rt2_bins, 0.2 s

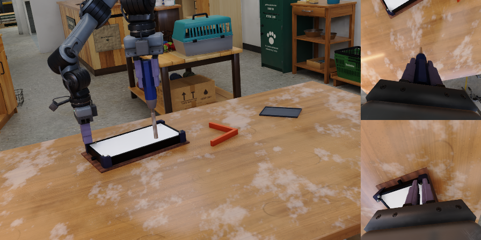R 486 -12 60, 1 1 -100, -17 -98 -1, 12. L 400 340 306, 0 1 -100, -83 56 0, 30. Base. Camera 867 1295 583, -47 -81 -35, -84 53 -10

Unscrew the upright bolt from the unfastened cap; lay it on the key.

0 128 128 128 128 128 80 223 128 128 128 128 128 128 255 128 128 128
